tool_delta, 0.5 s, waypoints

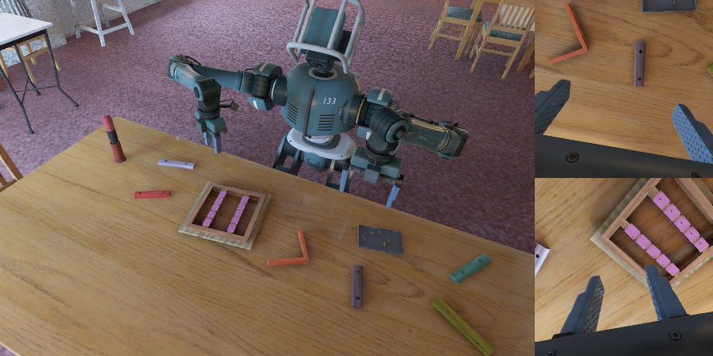R -163 711 938, 1 100 1, 64 0 -77, 46. L 269 614 623, -1 100 0, 90 1 -43, 110. Base. Camera 1718, 2 67 74, 100 -3 0

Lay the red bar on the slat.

R395406623500499556500 L500500500 B500500500
